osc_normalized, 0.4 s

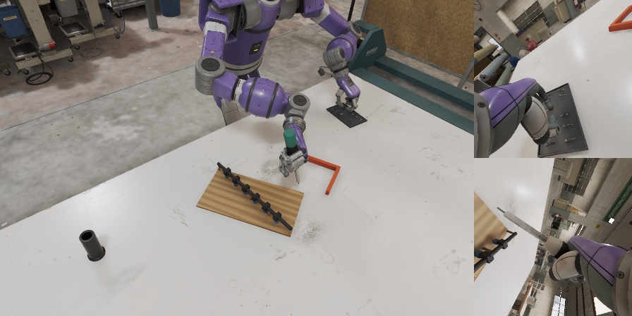R 677 -367 945, 13 -94 -31, 99 13 4, 0, tips 35 63 103, 20 37 69, 6 36 68, -9 33 62. L 422 203 784, 3 0 -100, -98 -20 -3, 4, tips 17 -33 106, 18 -61 108, 6 -43 74, -10 -40 66. Base. Camera 1149 -800 1596, -61 39 -69, 53 85 1

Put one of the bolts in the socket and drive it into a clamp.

[0.192, -0.423, 0.098, -0.341, 0.079, -0.158, 1.00, 0.000, 0.000, 0.000, 0.000, 0.000, 0.000, 0.000, 0.000, 0.000, 0.000, 0.000, 0.000, 0.002, 0.001, -0.001, 0.000, 0.000, 0.000, 0.92, 0.000, 0.000, 0.000, 0.000, 0.000, 0.000, 0.000, 0.000, 0.000, 0.000, 0.000, 0.000, 0.000, 0.000, 0.000]
